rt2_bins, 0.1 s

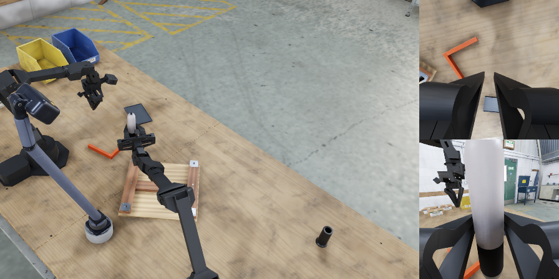R 336 202 204, 45 89 4, 89 -45 1, 32. L 311 422 186, 0 0 -100, 26 97 0, 14. Camera -453 -778 1339, 59 43 -69, 66 -74 10

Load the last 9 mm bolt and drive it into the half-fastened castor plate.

0 128 128 127 128 128 128 174 128 128 128 128 128 128 203
